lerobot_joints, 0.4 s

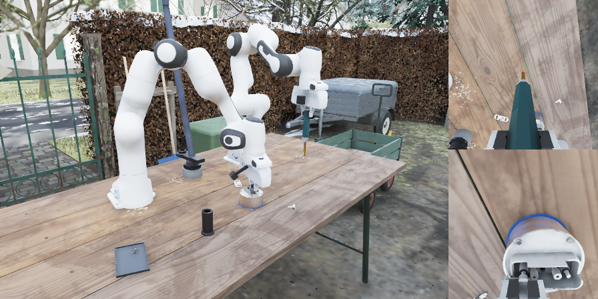R joints 62 20 -19 136 17 24 -41, 440 -24 846, 1 2 -100, -94 35 0, 7. L joints 17 -26 -9 143 -4 63 -97, 461 305 1108, 0 -1 -100, 95 -31 0, 28. Camera 1232 -954 1387, -69 66 -30, 69 72 0
{"right_j1.pos": 62.2, "right_j2.pos": 20.1, "right_j3.pos": -18.8, "right_j4.pos": 136.3, "right_j5.pos": 17.0, "right_j6.pos": 24.0, "right_j7.pos": -41.0, "right_grip.pos": 9, "left_j1.pos": 17.1, "left_j2.pos": -26.1, "left_j3.pos": -8.6, "left_j4.pos": 142.5, "left_j5.pos": -3.7, "left_j6.pos": 63.3, "left_j7.pos": -96.9, "left_grip.pos": 35}

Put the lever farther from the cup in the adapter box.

{"right_j1.pos": 62.0, "right_j2.pos": 20.5, "right_j3.pos": -18.6, "right_j4.pos": 136.2, "right_j5.pos": 17.2, "right_j6.pos": 23.7, "right_j7.pos": -41.3, "right_grip.pos": 0, "left_j1.pos": 17.1, "left_j2.pos": -26.2, "left_j3.pos": -8.6, "left_j4.pos": 142.4, "left_j5.pos": -3.7, "left_j6.pos": 63.4, "left_j7.pos": -96.9, "left_grip.pos": 0}
